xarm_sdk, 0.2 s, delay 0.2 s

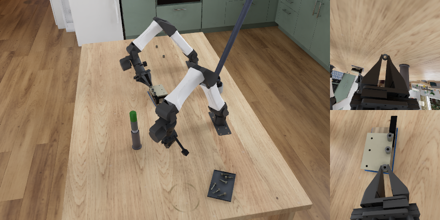R 379 -66 52, -30 59 -75, 89 45 0, 14. L 362 468 45, 11 -47 -87, 93 35 -7, 14. Camera 510 1535 1064, -11 -79 -60, -99 16 -4
right.set_servo_cartesian([379.1, -66.1, 51.6, -179.8, -41.3, 116.8])
right.set_gripper_position(163)
left.set_servo_cartesian([362.2, 468.0, 45.1, -175.1, 28.7, 112.7])
left.set_gripper_position(163)

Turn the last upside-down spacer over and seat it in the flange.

right.set_servo_cartesian([379.1, -66.1, 51.6, -179.7, -41.3, 116.8])
right.set_gripper_position(108)
left.set_servo_cartesian([370.1, 443.0, 35.5, -179.4, 41.9, 111.9])
left.set_gripper_position(108)
